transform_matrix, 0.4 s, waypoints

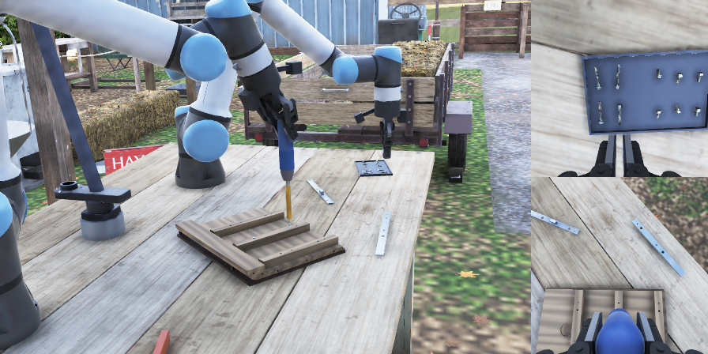R 446 45 255, 27 34 -90, 80 -60 1, 32. L 585 605 70, 0 0 -100, -24 97 0, 6. Camera 804 -1100 524, -32 90 -30, 95 32 -5
right matrix: 0.533 0.803 0.266 0.446 0.728 -0.596 0.339 0.045 0.431 0.013 -0.902 0.255; gripper: 0.032
left matrix: -0.970 -0.243 -0.001 0.585 -0.243 0.970 0.000 0.605 0.001 0.000 -1.000 0.070; gripper: 0.006

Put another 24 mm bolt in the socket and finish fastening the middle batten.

right matrix: 0.534 0.803 0.266 0.447 0.724 -0.597 0.346 0.046 0.436 0.007 -0.900 0.245; gripper: 0.022
left matrix: -0.967 -0.253 -0.006 0.585 -0.253 0.967 -0.007 0.604 0.008 -0.005 -1.000 0.070; gripper: 0.008
